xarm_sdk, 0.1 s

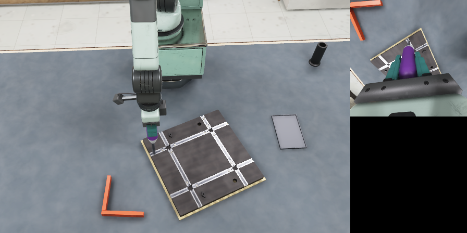R 401 -72 183, 0 0 -100, -100 -4 0, 34. Camera 1001 -31 1071, -58 3 -81, 5 100 0
arm.set_servo_cartesian([400.6, -71.6, 182.5, 179.8, 0.0, -87.7])
arm.set_gripper_position(308)

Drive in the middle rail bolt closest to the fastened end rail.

arm.set_servo_cartesian([399.6, -71.5, 178.3, 180.0, -0.1, -87.8])
arm.set_gripper_position(222)
